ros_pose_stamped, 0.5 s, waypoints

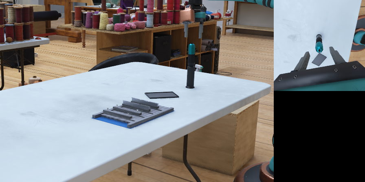R 655 -137 277, -1 1 -100, -99 -11 1, 67. Base. Camera -409 1958 572, 54 -80 -25, -83 -56 2
pose: {position: {x: 0.6545, y: -0.1367, z: 0.2772}, orientation: {x: 0.745, y: -0.668, z: -0.008, w: 0.001}}
gripper: {position: 0.0666}
base: {forward: 0.0000, left: 0.0000, turn_left: 0.000}

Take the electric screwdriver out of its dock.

pose: {position: {x: 0.6559, y: -0.1297, z: 0.2372}, orientation: {x: 0.745, y: -0.668, z: -0.003, w: 0.003}}
gripper: {position: 0.0536}
base: {forward: 0.0001, left: -0.0001, turn_left: 0.000}
